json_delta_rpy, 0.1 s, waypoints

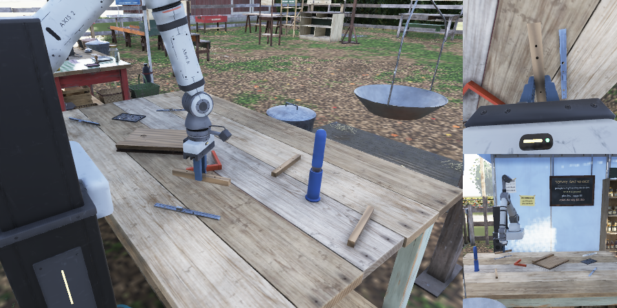R -10 -419 96, -1 1 -100, -53 85 1, 18. Base. Camera -754 9 578, 73 -53 -44, -59 -81 0

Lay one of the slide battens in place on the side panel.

{"arm": {"position": {"x": 66.1, "y": -11.3, "z": 10.0}, "rotation": {"roll": 0.1, "pitch": -0.1, "yaw": 13.1}, "grip": 0.00}, "base": {"forward": -0.5, "left": 0.0, "turn_left": 0.0}}
